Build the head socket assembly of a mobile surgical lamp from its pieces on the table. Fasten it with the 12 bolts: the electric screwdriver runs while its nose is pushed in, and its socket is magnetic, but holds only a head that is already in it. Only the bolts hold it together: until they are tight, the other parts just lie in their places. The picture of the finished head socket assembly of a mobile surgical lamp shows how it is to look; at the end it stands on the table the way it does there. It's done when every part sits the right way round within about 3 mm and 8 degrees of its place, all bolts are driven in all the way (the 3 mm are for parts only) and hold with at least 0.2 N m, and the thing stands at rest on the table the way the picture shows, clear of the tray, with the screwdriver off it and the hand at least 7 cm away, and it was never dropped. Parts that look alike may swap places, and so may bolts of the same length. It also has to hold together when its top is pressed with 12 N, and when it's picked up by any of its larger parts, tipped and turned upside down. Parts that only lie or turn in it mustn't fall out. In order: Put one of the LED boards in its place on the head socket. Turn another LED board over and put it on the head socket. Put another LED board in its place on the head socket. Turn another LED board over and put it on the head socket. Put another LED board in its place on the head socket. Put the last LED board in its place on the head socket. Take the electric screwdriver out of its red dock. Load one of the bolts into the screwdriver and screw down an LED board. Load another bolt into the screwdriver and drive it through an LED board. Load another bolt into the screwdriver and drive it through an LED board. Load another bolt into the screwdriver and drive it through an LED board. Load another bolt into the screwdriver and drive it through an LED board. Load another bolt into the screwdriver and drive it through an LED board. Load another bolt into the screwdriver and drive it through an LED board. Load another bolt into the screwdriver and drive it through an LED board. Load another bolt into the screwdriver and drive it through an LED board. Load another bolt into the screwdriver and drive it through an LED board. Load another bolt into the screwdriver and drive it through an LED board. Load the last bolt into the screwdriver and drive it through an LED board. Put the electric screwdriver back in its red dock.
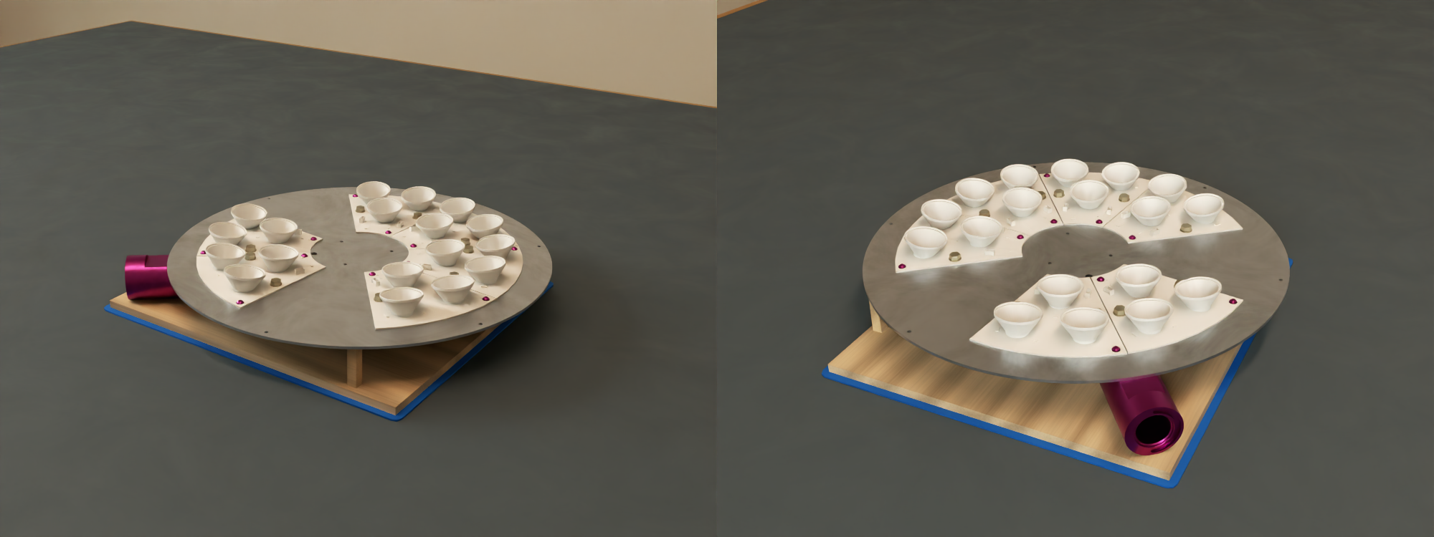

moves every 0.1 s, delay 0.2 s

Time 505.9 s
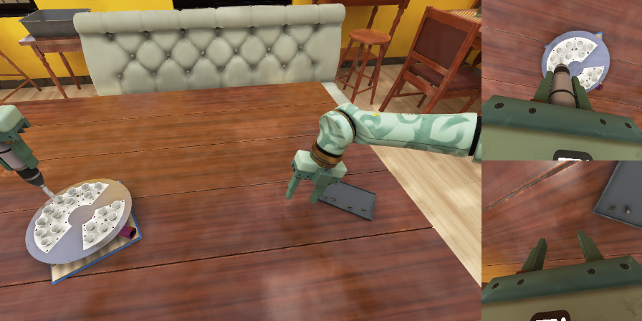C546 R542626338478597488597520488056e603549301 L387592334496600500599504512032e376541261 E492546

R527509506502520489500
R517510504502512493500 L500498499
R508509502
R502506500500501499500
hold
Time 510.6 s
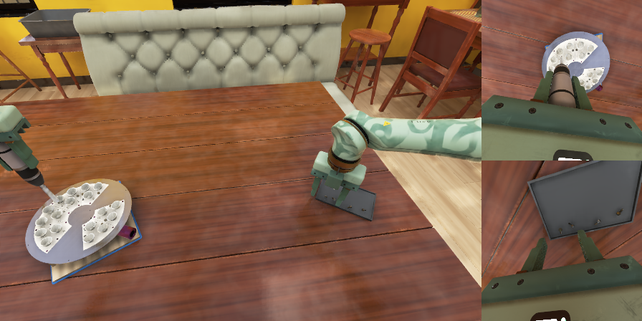C546 R557632341496600496586501449056e607548299 L387592334496600500599504513032e376541261 E492546

L501505499
L500504499
L499502500e499498499
L500500500
L501499499
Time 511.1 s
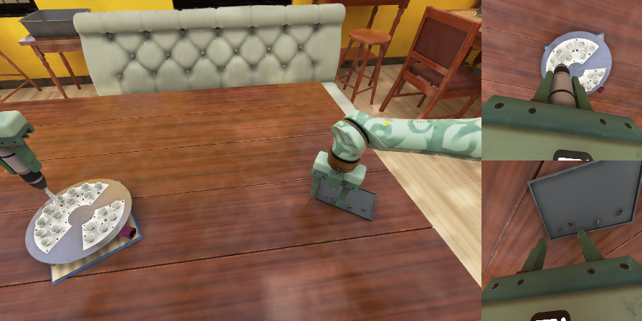C546 R557632341496600496586501449056e607548299 L387595334496600500599504513032e376543261 E492546

hold
L500499500
hold
L499499500
L498498499
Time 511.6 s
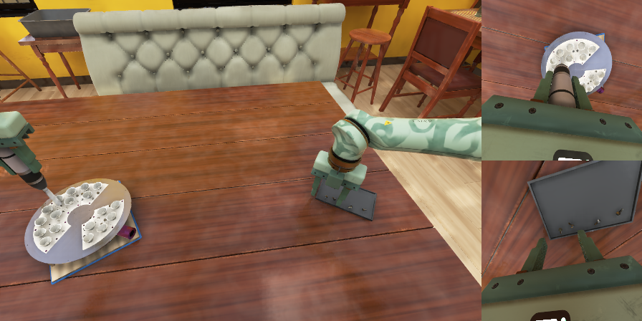C546 R557631341496600496586501449056e607548299 L387595334496600500599504513032e376542261 E492546

L499498497
R501500500500500500460 L501498497
R501500500500500500460 L502499499
R501500501500500500460
R502501502500500500484 L500500500
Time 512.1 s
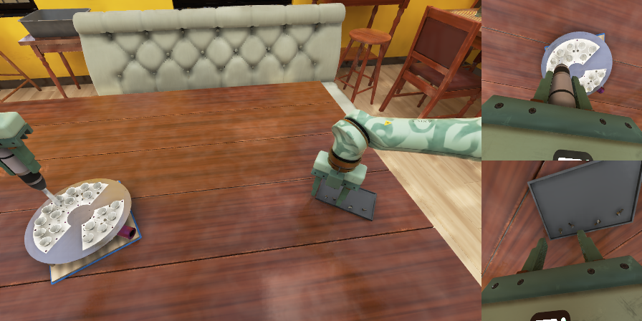C546 R558631341496600496586501449026e607548299 L386595334497600501599503513032e376542260 E492546

R502501503
R502501503
R502501502
hold
R501500500
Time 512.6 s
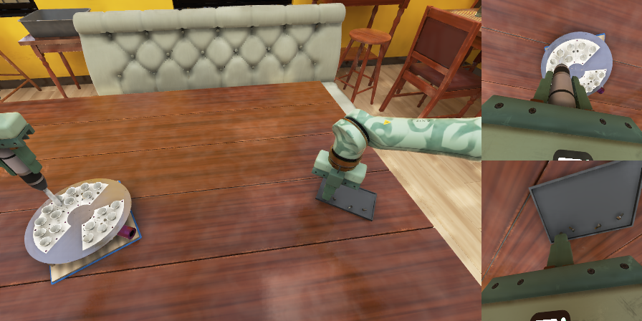C546 R558632343496600496586501449000e607548299 L386595334497600500599503513032e376542261 E492546

R501501500
R501502502
R502501504
R504501506e496497502
R505501507
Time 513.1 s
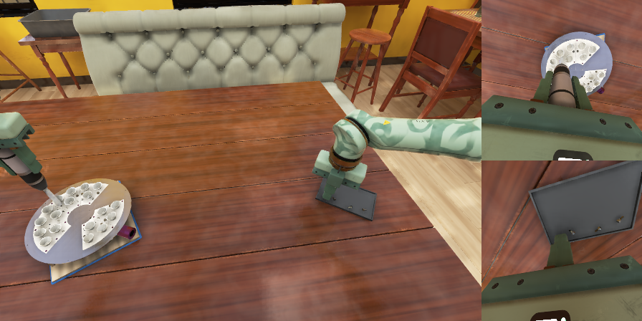C546 R559632344496600496586501449000e606549299 L386595334496600500599503513032e376542261 E492546

R505501507
R505501507
R504501506
hold
R501500500
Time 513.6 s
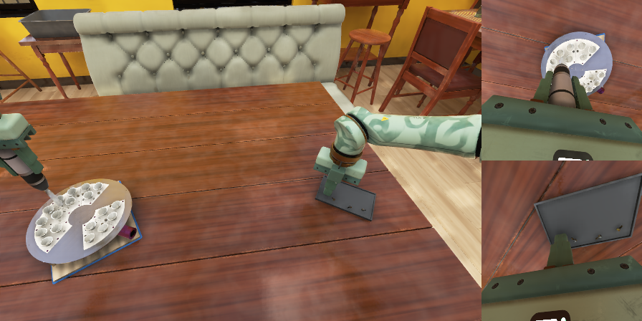C546 R561633348496600496586501449000e604549301 L386596334496600500599503513032e376542261 E492546

R500498499
R499496498
R497495495
R496496493500500500540
R496498492500500500540
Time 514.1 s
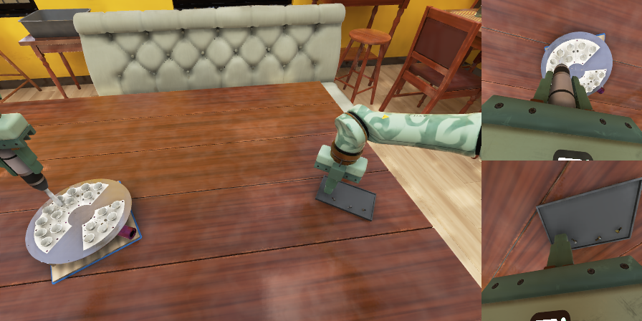C546 R561632348496600496586501449000e605548301 L386596334496600500599504513032e376542261 E492546

R497499494500500500540
R498499497500500500516
hold
hold
hold
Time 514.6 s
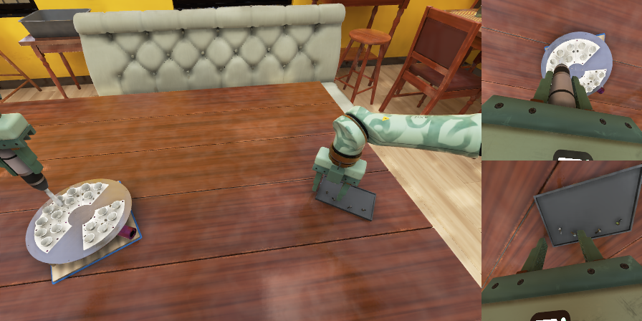C546 R559632345497600496586501449056e605548300 L386596334496600500599503513032e376542261 E492546

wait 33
R500499499500500500460
R500500499500501500460
R500500500500501500460
R501500500501502500474
R501501499501503500500
R500502499500503500500
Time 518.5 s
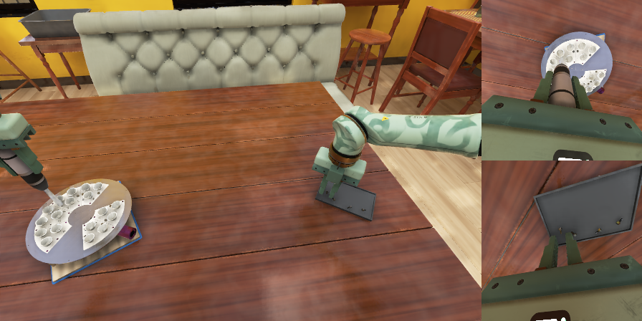C546 R559632346496600496585501448001e606548300 L386596334496600500599503513032e376542261 E492546

R500503499500503500500
R500503499
R501502500
R501499500
R500497500
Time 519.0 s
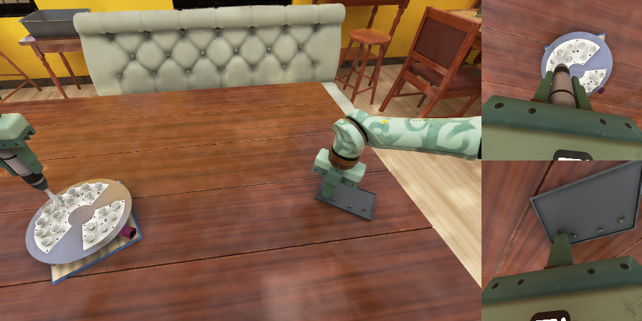C546 R559634346496600497583501444000e605549300 L386596334496600500599503513032e376542261 E492546

R500495500
R500495500
R501496500 L500500499
R501498500500500500540 L500501499
R501499499500500500540 L500502499
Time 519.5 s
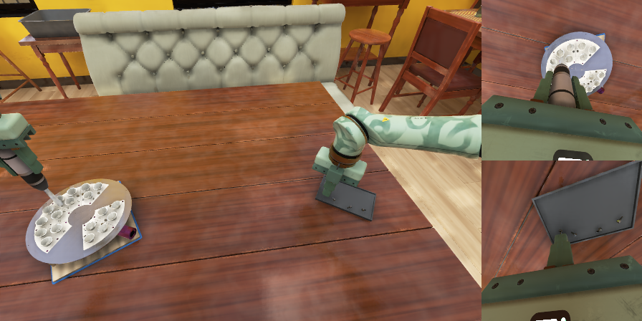C546 R559632346496600497583501444000e606548300 L386596334496600500599503513032e376542261 E492546

R500500499500500500540 L500502499
R500500500500500500525 L500503500
L499504500
L500504499
hold
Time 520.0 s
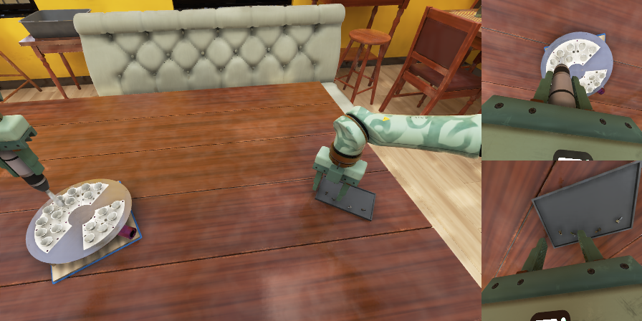C546 R559632346496600497583501444056e605548300 L386597334496600500599503513032e376543261 E492546

hold
L500503500
hold
L500503500
hold
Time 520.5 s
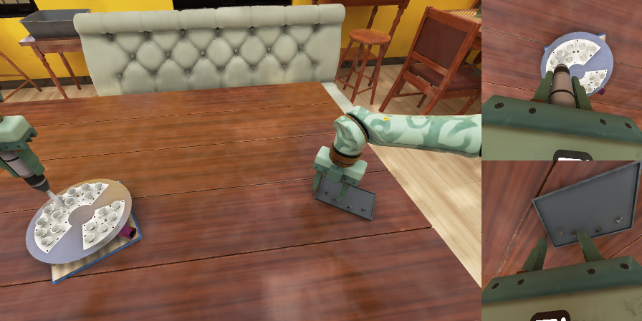C546 R559632346496600497583501444056e605548300 L386597334496600500599504513032e376543261 E492546

L500503499
hold
hold
L499503499
hold
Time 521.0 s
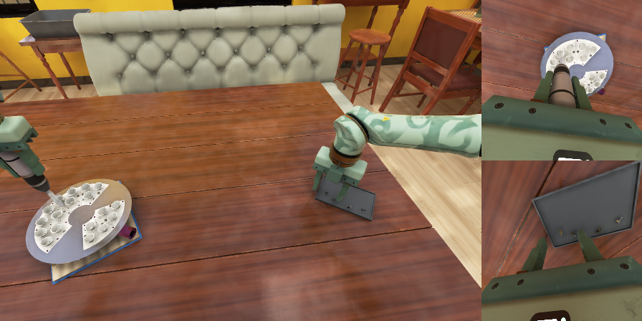C546 R559632346496600497583501444056e605548300 L386597334496600500599504513032e376543261 E492546

L500503499
hold
hold
hold
L500503500
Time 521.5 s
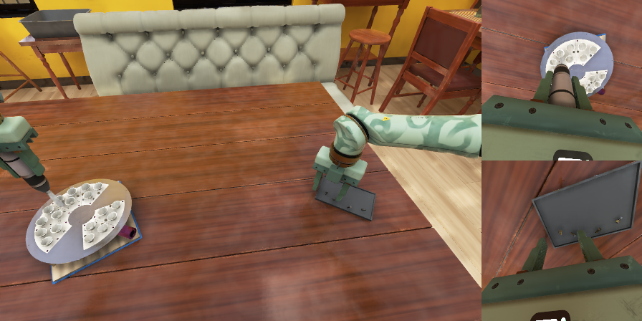C546 R559632346496600497583501444056e605548300 L386598334496600501599504513032e376543261 E492546

L500504500
hold
hold
hold
hold
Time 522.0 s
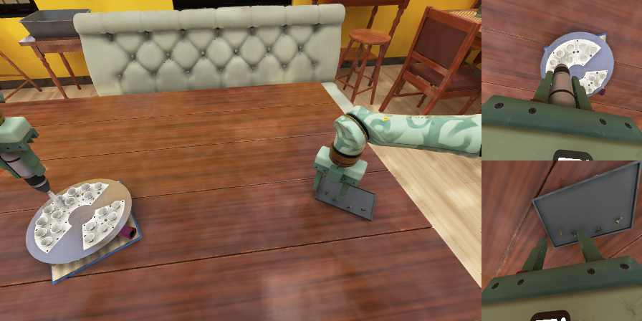C546 R559632346496600497583501444056e605548300 L386598334496600500599504513032e376543262 E492546

L500503499
hold
hold
hold
hold
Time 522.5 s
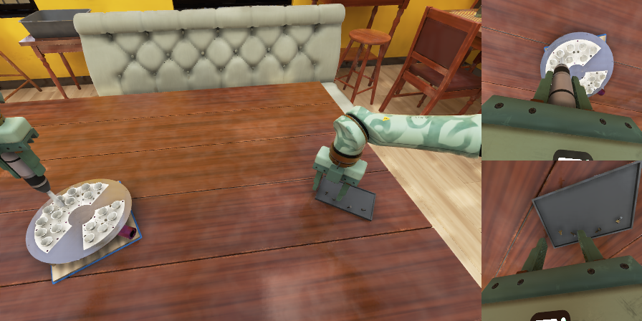C546 R559632346496600497583501444056e605548300 L386598334496600500599504513032e376543261 E492546

hold
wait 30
R500499499500500500460
R500500499500500500460
R500500500500500500467
R499500500
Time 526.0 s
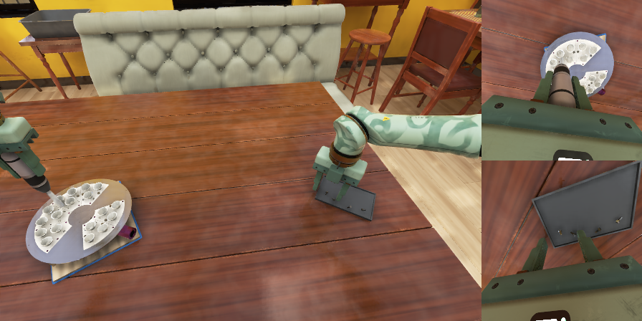C546 R559632346496600497583501444041e606548300 L386598334496600500599504513032e376543261 E492546

hold
R499501499
R499502499
R499503499
R500504499
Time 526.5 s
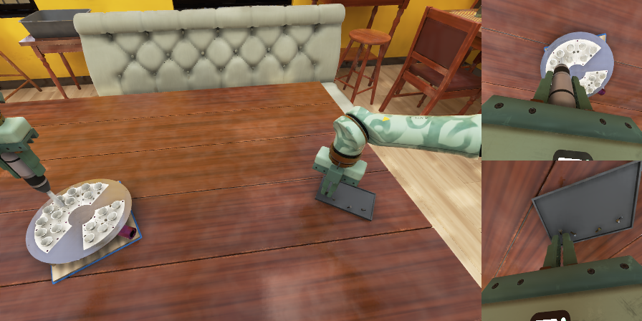C546 R559632346496600497583501444006e605548300 L386598334496600500599504513032e376543261 E492546

R500504500
R500504500
R500503500
R500502500
hold
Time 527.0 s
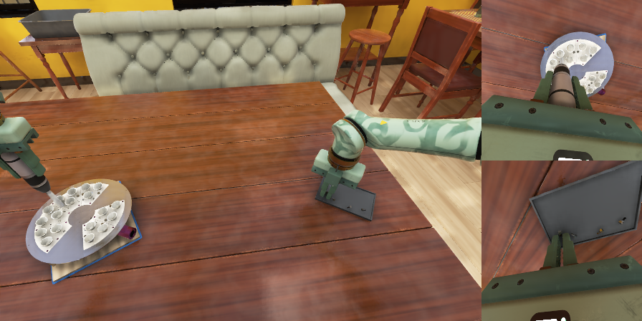C546 R559634346496600497583501444006e605549300 L386598334496600500599504513032e376543261 E492546

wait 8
R499501499
hold
hold
R499501499499500500503
R500501499499500500503
R500501500500500500500
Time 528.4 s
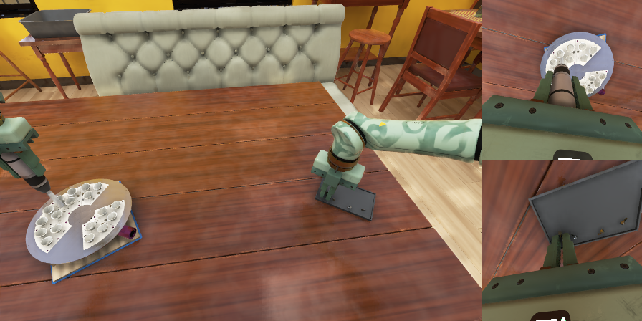C546 R559635346496600497583501444007e605550300 L386598334496600501599504513032e376543261 E492546

hold
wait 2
R500501499500500500491
hold
hold
R500501500
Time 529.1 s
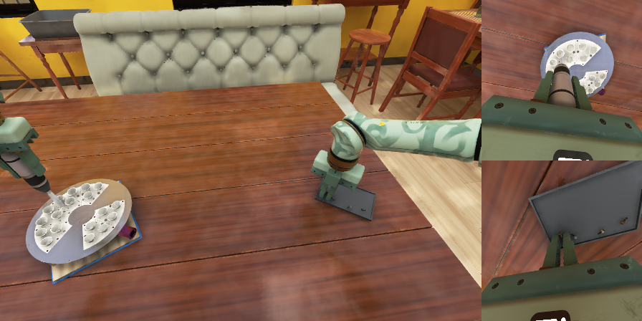C546 R559635346496600497583501444001e605550301 L386598334496600501599504513032e376543261 E492546

hold
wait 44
R500500500
R500497500 L500502499
R498493499500498501500 L500499499
R491488498499493503500 L500495499500499500500
